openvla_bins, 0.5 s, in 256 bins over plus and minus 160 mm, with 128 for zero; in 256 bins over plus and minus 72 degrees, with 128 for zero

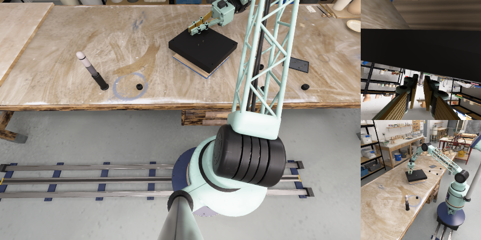R 76 -534 826, -86 52 -1, 49 81 -32, 16. Base. Head -26 65. Camera 653, 0 -42 -91

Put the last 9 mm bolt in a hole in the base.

192 129 92 151 133 113 22 128 128 128 128 128
